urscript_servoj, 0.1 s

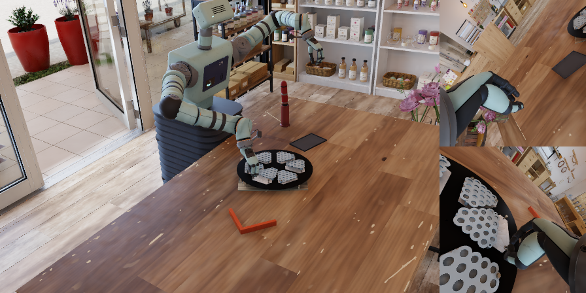R joints 77 74 -85 108 70 -84 127, 541 -331 41, -3 1 -100, 80 -59 -3, 0, tips 14 32 90, 15 46 93, 6 37 54. L joints 58 106 -28 121 115 -76 54, 469 332 295, 0 0 -100, -98 18 0, 10, tips 13 -27 105, 18 -51 105, 3 -50 105. Torso joints 186. Base. Camera 1396 -1573 1007, -55 68 -48, 80 60 -7
servoj([1.3448, 1.3000, -1.4813, 1.8921, 1.2161, -1.4595, 2.2207]) # right
rq_move(255) # right
set_thumb([0.014, 0.032, 0.090]) # right
set_index([0.015, 0.046, 0.093]) # right
set_middle([0.006, 0.037, 0.054]) # right
servoj([1.0117, 1.8435, -0.4838, 2.1187, 2.0032, -1.3275, 0.9510]) # left
rq_move(222) # left
set_thumb([0.013, -0.027, 0.105]) # left
set_index([0.018, -0.051, 0.105]) # left
set_middle([0.003, -0.050, 0.105]) # left
set_torso([0.186])
set_base([0.000, 0.000, 0.0000])

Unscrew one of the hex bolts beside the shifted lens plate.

servoj([1.3067, 1.3544, -1.4629, 1.9085, 1.1200, -1.2548, 1.9556]) # right
set_thumb([0.015, 0.035, 0.089]) # right
set_index([0.016, 0.040, 0.090]) # right
servoj([1.0121, 1.8425, -0.4840, 2.1179, 2.0029, -1.3285, 0.9512]) # left
rq_move(223) # left
set_thumb([0.013, -0.028, 0.105]) # left
set_base([0.000, 0.000, 0.0001])
